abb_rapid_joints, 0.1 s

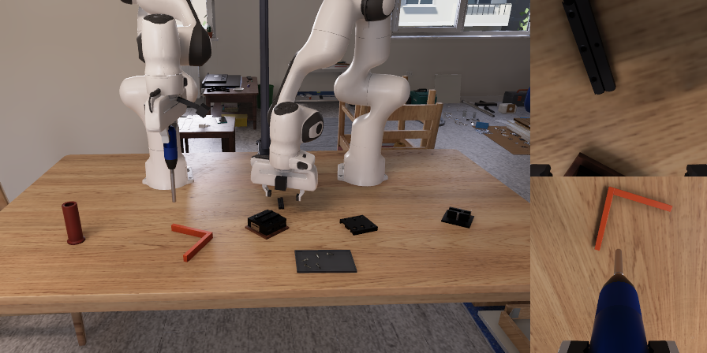R joints 10 -20 4 144 2 56 -68, 470 -260 306, 0 0 -100, 99 -17 0, 35. L joints 28 14 19 149 2 22 29, 333 44 69, -11 0 -99, 28 96 -4, 80. Camera 1541 -49 631, -92 3 -38, 3 100 0
T_ROB_R: MoveAbsJ [9.5,-20.2,4.1,144.1,1.6,55.8,-67.7], vmax, fine, tool0;
T_ROB_R: g_MoveTo 34.6;
T_ROB_L: MoveAbsJ [27.8,13.7,19.1,149.4,1.6,22.3,28.6], vmax, fine, tool0;
T_ROB_L: g_MoveTo 79.8;

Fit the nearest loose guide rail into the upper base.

T_ROB_R: MoveAbsJ [9.5,-20.3,4.1,144.1,1.6,55.9,-67.7], vmax, fine, tool0;
T_ROB_R: g_MoveTo 0.0;
T_ROB_L: MoveAbsJ [26.7,13.5,21.7,150.2,-1.8,23.5,16.4], vmax, fine, tool0;
